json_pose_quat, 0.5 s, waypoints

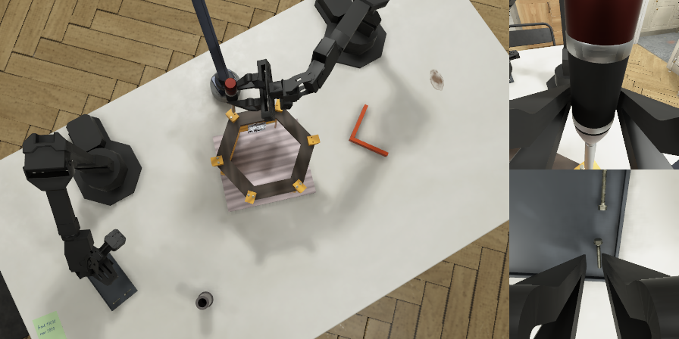R 316 -596 26, 0 0 -100, -96 -28 0, 12. L 153 -46 349, -41 -86 -30, -90 43 -1, 30. Camera 515 -192 1414, -16 10 -98, 50 87 0
{"right": {"position": [0.316, -0.596, 0.026], "rotation": [0.001, 0.799, -0.601, -0.002], "gripper": 0.012}, "left": {"position": [0.153, -0.046, 0.349], "rotation": [0.497, 0.429, -0.684, 0.317], "gripper": 0.030}}

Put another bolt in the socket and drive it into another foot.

{"right": {"position": [0.315, -0.596, 0.018]}, "left": {"position": [0.155, -0.044, 0.345], "gripper": 0.025}}
